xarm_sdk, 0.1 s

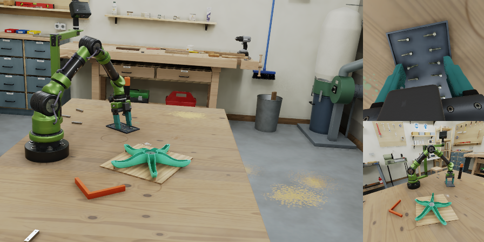R 247 390 18, 17 -12 -98, -58 -81 0, 67. Camera 527 -1404 626, 1 95 -30, 100 2 7
arm.set_servo_cartesian([246.6, 389.9, 17.7, 180.0, -12.2, -35.8])
arm.set_gripper_position(609)

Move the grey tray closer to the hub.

arm.set_servo_cartesian([246.5, 389.8, 18.7, 180.0, -12.2, -35.8])
arm.set_gripper_position(709)
